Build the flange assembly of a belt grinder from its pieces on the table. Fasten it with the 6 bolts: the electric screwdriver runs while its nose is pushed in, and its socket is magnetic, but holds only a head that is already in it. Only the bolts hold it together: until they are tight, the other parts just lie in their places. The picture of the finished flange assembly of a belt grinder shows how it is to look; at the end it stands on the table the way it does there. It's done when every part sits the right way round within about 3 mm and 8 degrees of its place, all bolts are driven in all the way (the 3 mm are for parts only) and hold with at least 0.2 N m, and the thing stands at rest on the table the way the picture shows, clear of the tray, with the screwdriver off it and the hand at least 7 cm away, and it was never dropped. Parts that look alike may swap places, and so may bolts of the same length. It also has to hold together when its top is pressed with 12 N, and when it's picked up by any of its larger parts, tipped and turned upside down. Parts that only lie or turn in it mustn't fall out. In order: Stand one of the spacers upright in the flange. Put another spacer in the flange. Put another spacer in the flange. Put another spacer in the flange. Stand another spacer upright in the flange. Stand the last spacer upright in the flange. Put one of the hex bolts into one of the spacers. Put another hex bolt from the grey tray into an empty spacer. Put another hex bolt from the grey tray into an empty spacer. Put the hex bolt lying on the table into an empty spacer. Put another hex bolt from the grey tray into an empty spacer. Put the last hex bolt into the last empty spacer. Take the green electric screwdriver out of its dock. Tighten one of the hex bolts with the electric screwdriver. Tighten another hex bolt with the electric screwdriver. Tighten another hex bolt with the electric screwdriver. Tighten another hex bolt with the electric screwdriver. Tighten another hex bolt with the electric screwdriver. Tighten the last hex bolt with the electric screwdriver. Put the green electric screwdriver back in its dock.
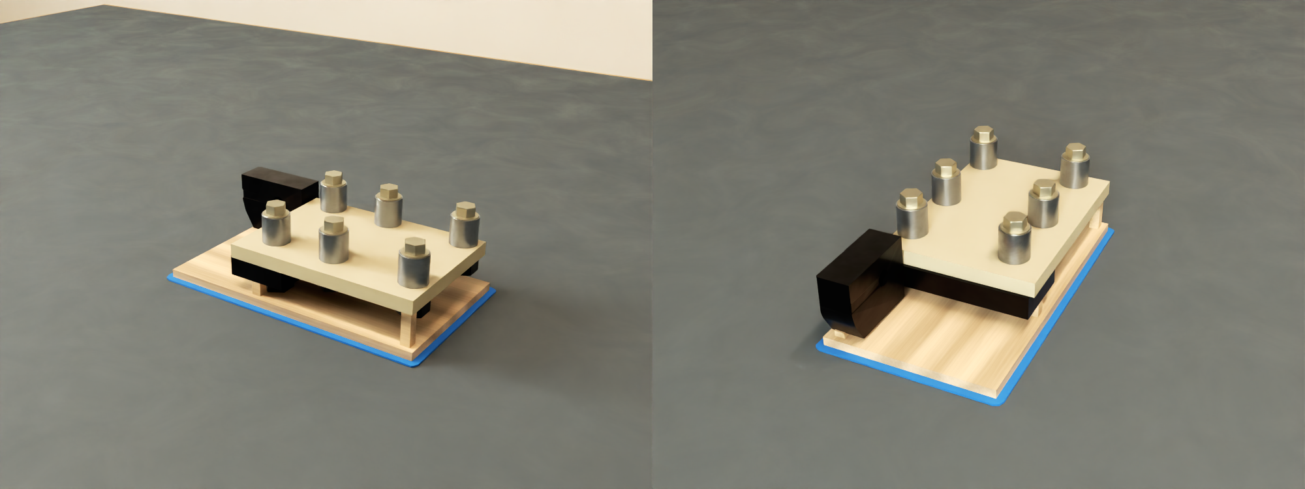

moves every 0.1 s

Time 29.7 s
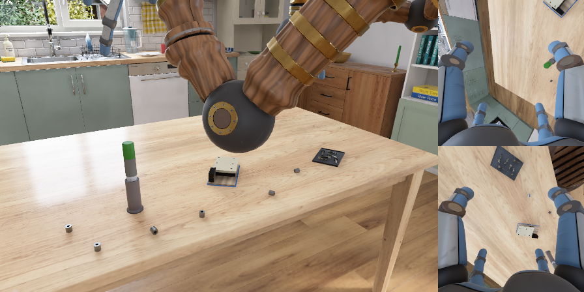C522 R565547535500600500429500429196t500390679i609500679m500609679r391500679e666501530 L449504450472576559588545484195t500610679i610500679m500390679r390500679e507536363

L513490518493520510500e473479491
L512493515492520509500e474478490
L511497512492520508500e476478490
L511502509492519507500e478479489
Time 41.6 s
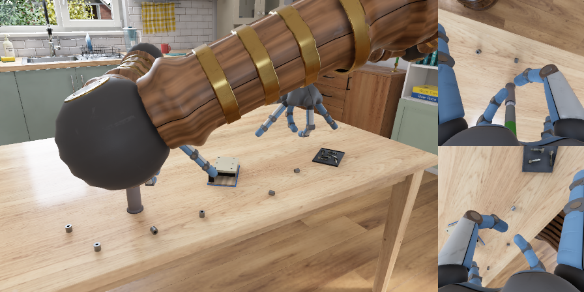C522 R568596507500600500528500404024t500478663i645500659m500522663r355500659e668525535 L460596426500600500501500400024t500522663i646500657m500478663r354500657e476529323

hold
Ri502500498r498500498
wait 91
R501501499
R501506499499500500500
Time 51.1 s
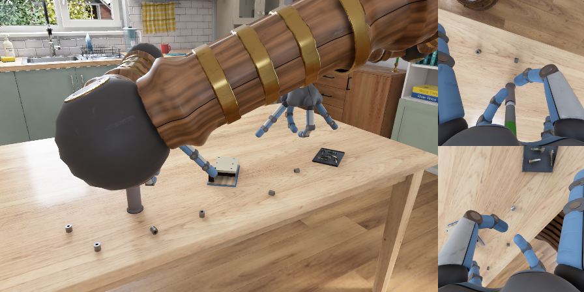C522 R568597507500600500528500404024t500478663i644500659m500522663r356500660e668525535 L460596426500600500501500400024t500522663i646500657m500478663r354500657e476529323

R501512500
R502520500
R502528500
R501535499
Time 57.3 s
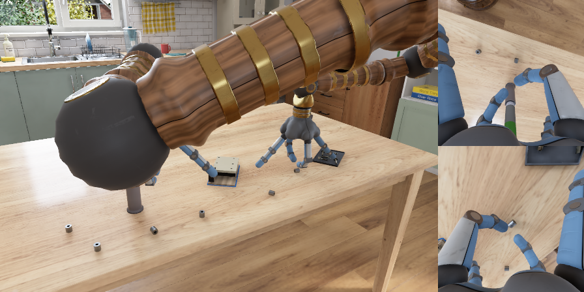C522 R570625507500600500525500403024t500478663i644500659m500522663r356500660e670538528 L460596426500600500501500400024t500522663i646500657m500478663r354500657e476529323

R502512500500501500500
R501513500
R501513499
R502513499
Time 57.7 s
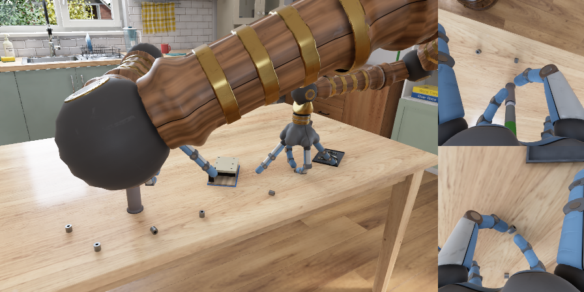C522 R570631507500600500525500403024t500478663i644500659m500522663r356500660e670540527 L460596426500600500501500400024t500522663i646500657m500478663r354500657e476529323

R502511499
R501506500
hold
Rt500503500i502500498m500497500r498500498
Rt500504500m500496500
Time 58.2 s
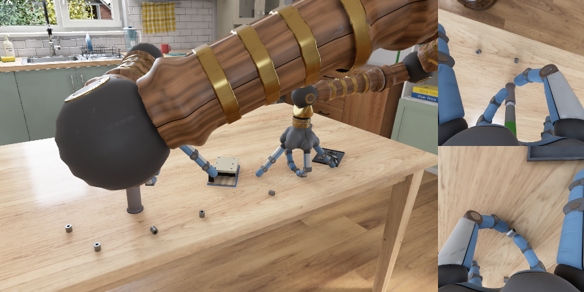C522 R570633507500600500525500403023t500479662i644500660m500521662r356500660e670542526 L460596426500600500501500400024t500522663i646500657m500478663r354500657e476529323

Rt500504500
Rt500504501m500496501
Rt500504501m500496501
Rt500504501m500496501
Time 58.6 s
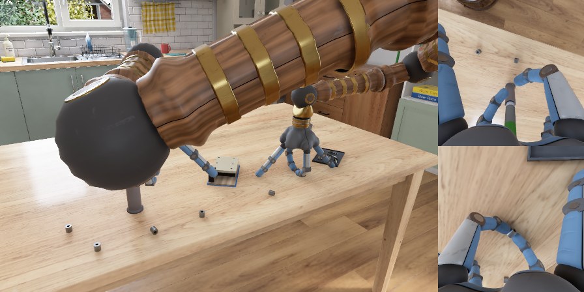C522 R570633507500600500525500403014t500484662i643500660m500517662r357500661e670542526 L460596426500600500501500400024t500522663i646500657m500478663r354500657e476529323

Rt500500499m500499499
Rt500502497i499500500m500496496r500500499
Ri496500504r504500503
Rt500503498i494500505m500495497r506500505
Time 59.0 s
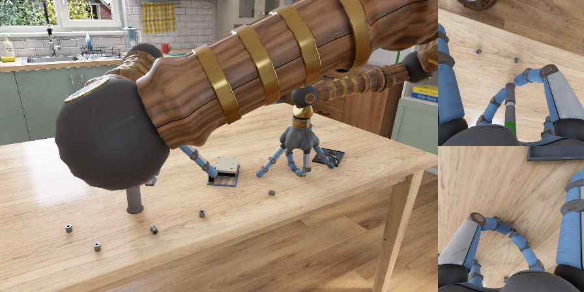C522 R570633507500600500525500403012t500485662i640500663m500516662r360500663e670542526 L460596426500600500501500400024t500522663i646500657m500478663r354500657e476529323

Rt500503499i494500504r506500504
Ri493500505r506500504
Rr506500504
Ri492500506r508500506
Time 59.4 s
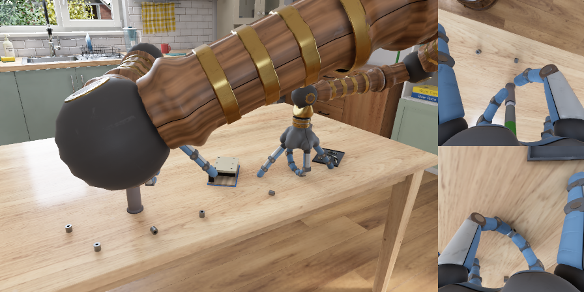C522 R570633507500600500525500403012t500485662i638500664m500516662r362500664e670542526 L460596426500600500501500400024t500522663i646500657m500478663r354500657e476529323

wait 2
Ri492500506r508500506
Ri493500505r507500505
Ri494500504r506500504
Ri495500504r505500504
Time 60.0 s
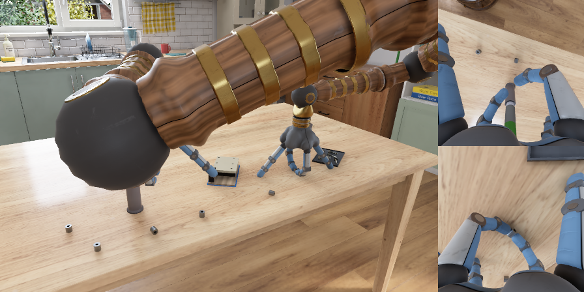C522 R570633507500600500525500403012t500485662i637500665m500516662r363500665e670542526 L460596426500600500501500400024t500522663i646500657m500478663r354500657e476529323

Ri494500504r506500504
Ri493500505r508500505
Ri494500504r506500504
Ri493500505r508500506
hold
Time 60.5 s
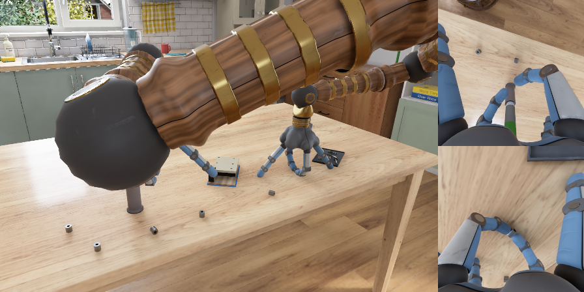C522 R570633507500600500525500403012t500485662i637500665m500516662r363500665e670542526 L460596426500600500501500400024t500522663i646500657m500478663r354500657e476529323

Ri492500506m500496498
Rr505500504
Ri494500504
Ri495500503m500495497
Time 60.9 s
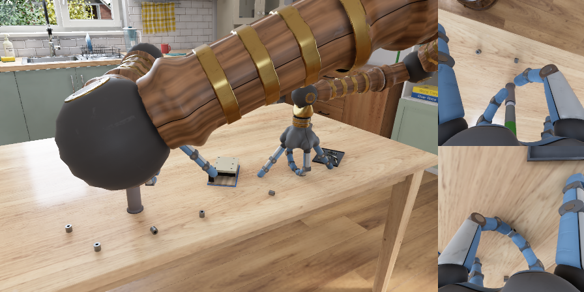C522 R570633507500600500525500403012t500485662i636500666m500516663r364500666e670542526 L460596426500600500501500400024t500522663i646500657m500478663r354500657e476529323

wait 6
Rt500503498
hold
hold
hold
hold
hold
R501501500
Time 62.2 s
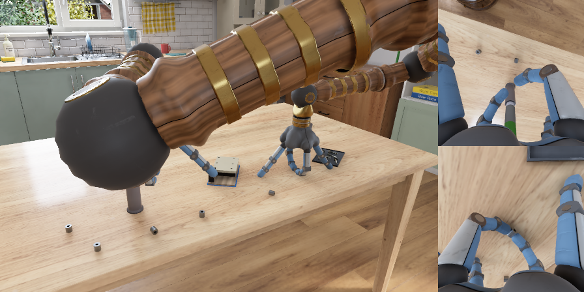C522 R570632507500600500525500403012t500485662i634500667m500516662r364500666e670541526 L460596426500600500501500400024t500522663i646500657m500478663r354500657e476529323

R500494499500501500500
R499487497500505500500
R496483491500512501500
R493483484500519500500
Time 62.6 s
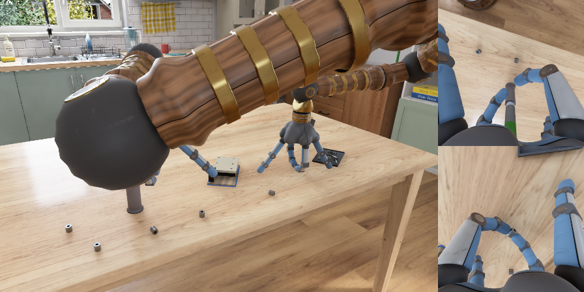C522 R568627504500600500512500401012t500485662i626500673m500516662r369500670e670542526 L460596426500600499501499400024t500522663i646500657m500478663r354500657e476529323

R490487476500525500500
R486492469500528500500
R483495466500530500500
R483496465500530500500
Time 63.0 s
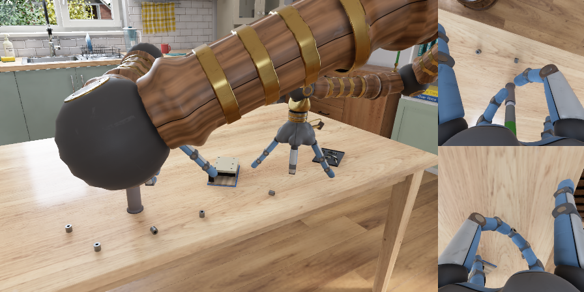C522 R562624491500600500469500405012t500485662i626500673m500516662r369500670e663552520 L460596426500600499501499400024t500522663i646500657m500478663r354500657e476529323

R484496465500530500500
R484495465500530500500
R484495466500530500500
R485496466501530500500e475518479
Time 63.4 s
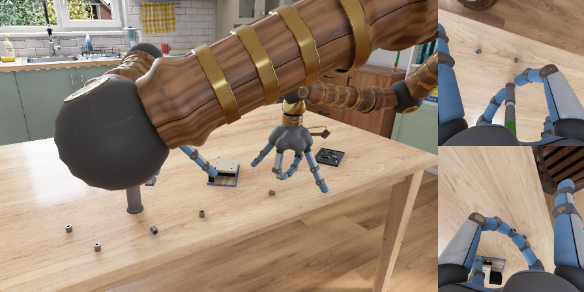C522 R554622476500600500430500429012t500485662i626500673m500516662r369500670e654564509 L460596425500600499501499400024t500522663i646500657m500478663r354500657e476529323

R485497466501530500500e473508488
R485497467501530501500e472500496
R486498470503528502500e474500495
R489499474508523504500e473496498
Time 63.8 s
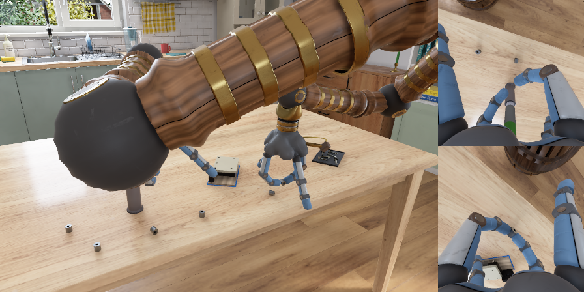C522 R547621462499600504406501465012t500485662i626500673m500516662r369500670e642566504 L460596426500600499501499400024t500522663i646500657m500478663r354500657e476529323

R494502480517515506500e471491500
R498505486525507508500
R501508491530502509500
R503508494530500508500
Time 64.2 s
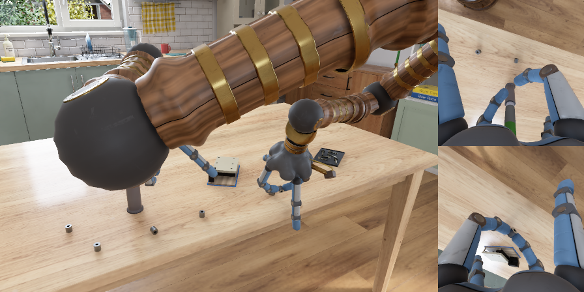C522 R546623458490590541403500475011t500485662i626500673m500516662r369500670e630563502 L460596425500600499501499400024t500522663i646500657m500478663r354500657e476529323

R502505496523500506500e471497490
R502504498516500504500e475494494
R502504498513499503500e469484500
R503504497512499503500e452466505
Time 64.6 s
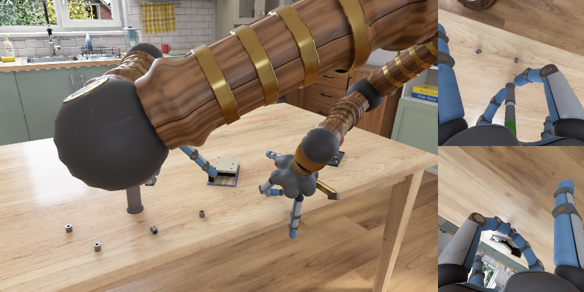C522 R546625457484577562403500475011t500485662i626500673m500516662r369500670e617560499 L460596426500600499501499400024t500522663i646500657m500478663r354500657e476529323

R502503498512500502500e439454503
R501503499512501502500e434451492
R501503498513501503500e434453479
R502503498514500503500e438459467
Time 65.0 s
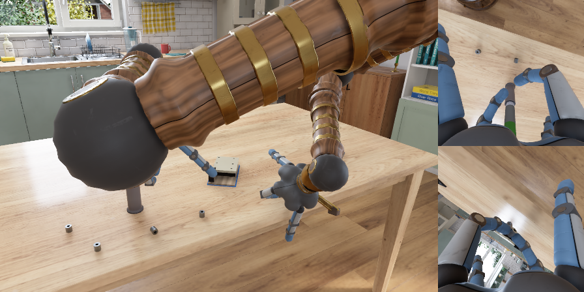C522 R546626457479561576403499475011t500485662i626500673m500516662r369500670e590540496 L460596425500600499501499400024t500522663i646500657m500478663r354500657e476529323

R502504498514500502500e445467458
R502505498513501502500e457477456
R502507499511501502500e469488458
R502508499507501501500e481494469
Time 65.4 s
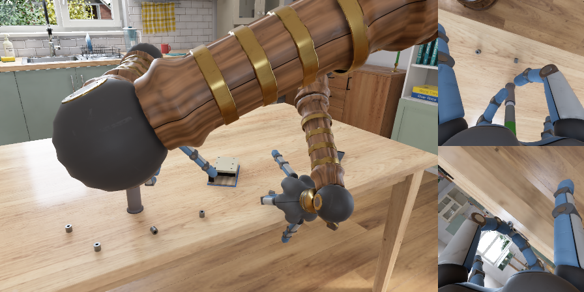C522 R546629457477544587403499474011t500485662i626500673m500516662r369500670e570530477 L460596425500600500501500400024t500522663i646500657m500478663r354500657e476529323

R502508499503501500500i506500496e489497482
R501505500t500501499i503500498m500498499
Rt500499500i501500500m500501500r499500500
hold
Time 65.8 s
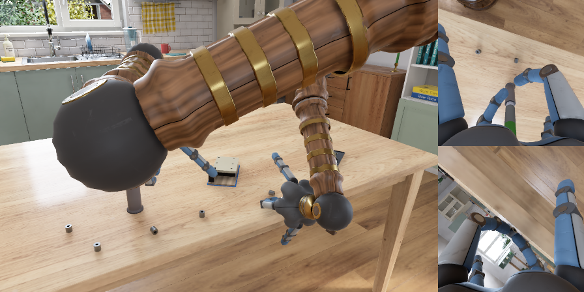C522 R546630457477543587403500475013t500484663i626500673m500517663r370500670e568530472 L460596426500600500501500400024t500522663i646500657m500478663r354500657e476529323

Rt500498500m500502500
Rt500498500i499500500m500502500r500500501
Rt500496500i501500499m500504500r498500499
Rt500495500i511500493m500505500r493500495
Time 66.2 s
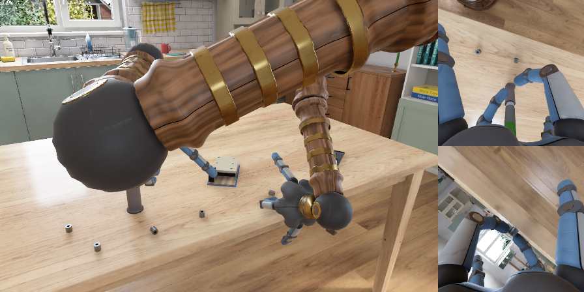C522 R546630457478544587403500475019t500481663i626500673m500519663r370500670e568530472 L460596425500600500501500400024t500522663i646500657m500478663r354500657e476529323

Ri516500489r489500492
Rt500497500i514500490r492500494
Ri510500492r495500495
Ri506500494r495500496
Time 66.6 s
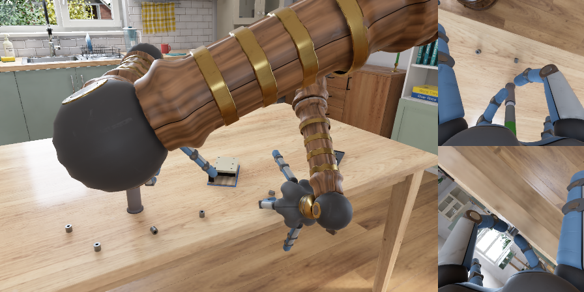C522 R546630457478544587403500475026t500477663i642500661m500523663r362500664e568530472 L460596425500600500501500400024t500522663i646500657m500478663r354500657e476529323

Ri505500496r495500496
Rr495500496
Ri505500496r495500496
Rr496500496
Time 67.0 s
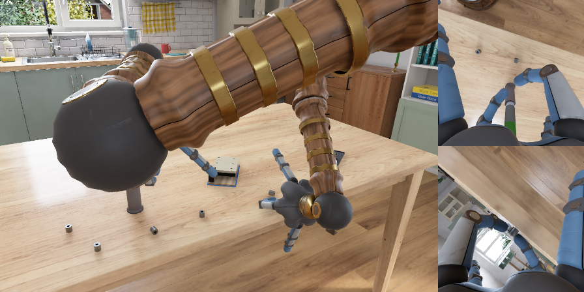C522 R546630457478544587403500475026t500477663i644500659m500523663r357500661e568530472 L460596425500600500501500400024t500522663i646500657m500478663r354500657e476529323

hold
Ri501500499r496500497
Rr495500496
Rr496500496
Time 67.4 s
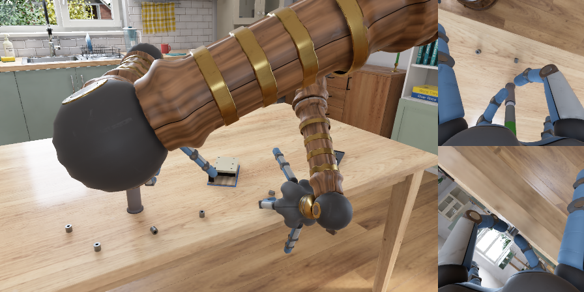C522 R546630457478544587403500475026t500477663i646500657m500523663r354500657e568530472 L460596425500600500501500400024t500522663i646500657m500478663r354500657e476529323

Rr499500499
hold
Rr497500497
Rr497500497
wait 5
R501494499
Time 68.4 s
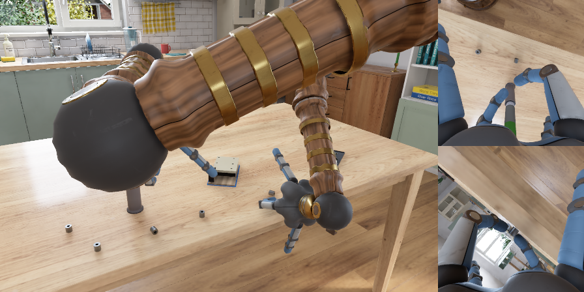C522 R546630457478544587403500475026t500477663i646500657m500523663r356500660e568530472 L460596425500600500501500400024t500522663i646500657m500478663r354500657e476529323

R502487498r498500498
R502483497497500499500t500502499i498500502m500497498r499500499e497486508
R503484497493500498500t500503498i493500506m500495497r503500502
R502488499485500497500t500503498r506500505
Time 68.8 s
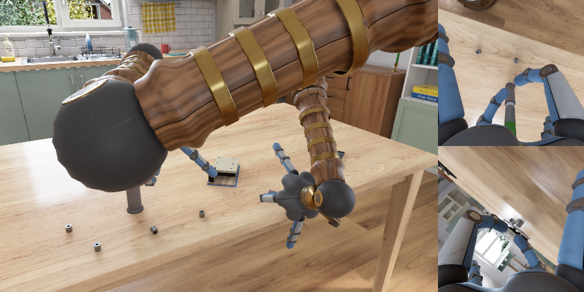C522 R547624456478548585403500475023t500479662i644500659m500521661r359500662e567524476 L460596425500600500501500400024t500522663i646500657m500478663r354500657e476529323

R501492502478500495500t500500501i502500498m500501502r495500496
R501493504472500493500r490500491e525467558
R502493504468500491500i505500495m500503502r491500492
R501493503466500491500
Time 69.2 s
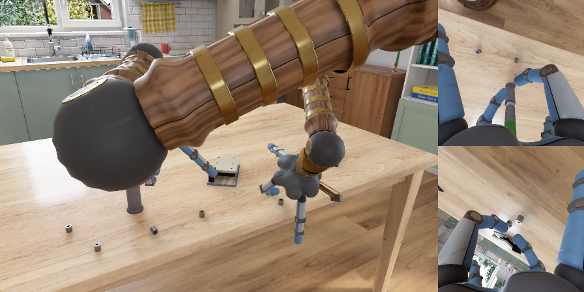C522 R547622456485579560403501475023t500479663i645500658m500521663r357500660e577512500 L460596426500600500501500400024t500522663i646500657m500478663r354500657e476529323

R501494504465499492500r496500496e555476562
R501495504467499492500
R500495504471500493500
R499496503476500495500
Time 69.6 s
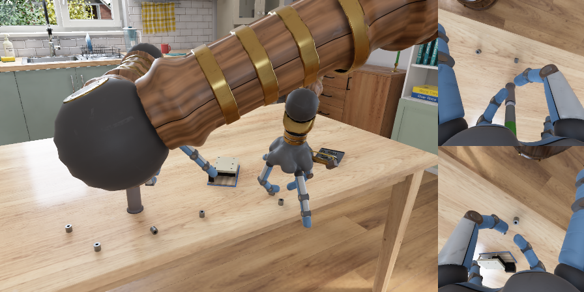C522 R548621456496598518403501474023t500479663i646500657m500522663r357500660e599505522 L460596426500600500501500400024t500522663i646500657m500478663r354500657e476529323

R499497502482500497500r497500497
R500498501489500498500
hold
hold
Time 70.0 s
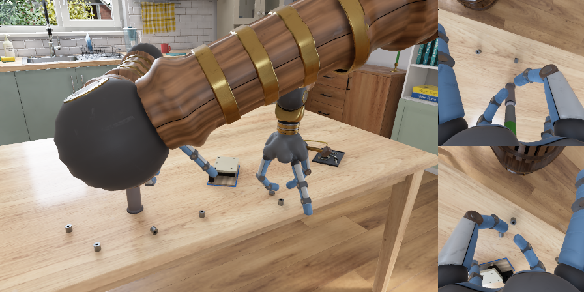C522 R547620456500600500404500474023t500479663i646500657m500522663r358500661e608505527 L460596426500600500501500400024t500522663i646500657m500478663r354500657e476529322

Rr497500497
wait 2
Rr497500497
hold
Rr497500497
Rr497500497
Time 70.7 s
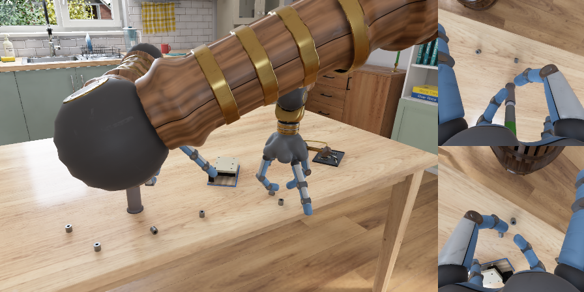C522 R547620456500600500403500474023t500479663i646500657m500522663r361500664e608505527 L460596425500600500501500400024t500522663i646500657m500478663r354500657e476529323

Rr497500497
Rr497500497
hold
Rr495500496
Rr494500495
hold
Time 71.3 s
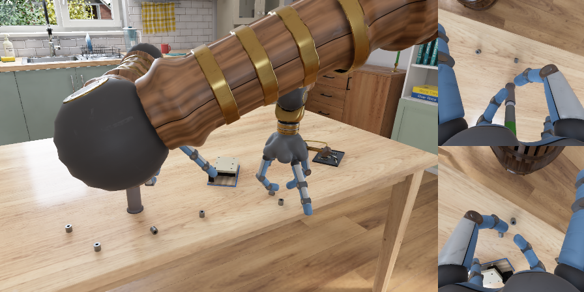C522 R547620456500600500404500474023t500479663i646500657m500522663r361500663e608505527 L460596425500600500501500400024t500522663i646500657m500478663r354500657e476529323

Rr495500496
Rr495500496
hold
Rr497500497
hold
Rr497500497
